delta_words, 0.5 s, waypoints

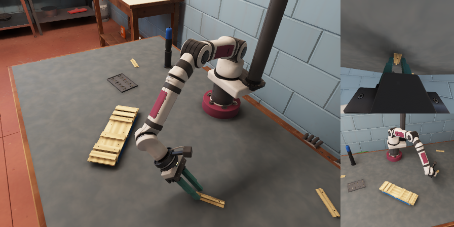R 112 662 390, 66 71 -25, 35 0 94, 22. Camera 685, 3 66 75, 100 -4 0

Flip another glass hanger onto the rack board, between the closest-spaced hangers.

R down 3 tipaway 0
